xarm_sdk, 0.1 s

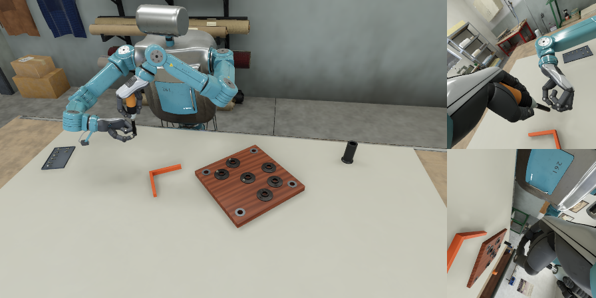R 578 -34 924, 33 87 -37, -94 35 0, 0, tips 18 40 106, 19 54 107, 7 45 64. L 584 -10 1046, 2 -11 -99, -74 66 -9, 21, tips 15 -22 125, 24 -59 126, 6 -57 126. Base. Camera 1351 481 1550, -76 -16 -63, -18 98 -3
right.set_servo_cartesian([577.6, -33.8, 924.5, -179.8, 68.1, -110.4])
right.set_gripper_position(0)
right.move_thumb(17.7, 40.0, 105.9)
right.move_index(19.2, 54.0, 107.2)
right.move_middle(6.7, 44.9, 63.9)
left.set_servo_cartesian([584.4, -9.6, 1046.3, -174.9, -4.2, -132.1])
left.set_gripper_position(185)
left.move_thumb(14.9, -22.2, 124.5)
left.move_index(24.1, -59.4, 126.0)
left.move_middle(6.2, -56.7, 125.7)
base.move(0.0, 0.0, 0.0)

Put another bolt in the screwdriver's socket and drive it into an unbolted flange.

right.set_servo_cartesian([577.5, -33.8, 924.5, -179.8, 68.1, -110.4])
right.move_thumb(17.7, 42.8, 104.1)
right.move_index(19.9, 50.3, 105.1)
right.move_middle(6.7, 44.9, 64.0)
left.set_servo_cartesian([581.2, -10.4, 1040.2, -173.0, -1.7, -134.7])
left.set_gripper_position(51)
left.move_thumb(16.4, -36.1, 121.6)
left.move_index(22.8, -49.5, 123.1)
left.move_middle(6.1, -52.8, 123.9)
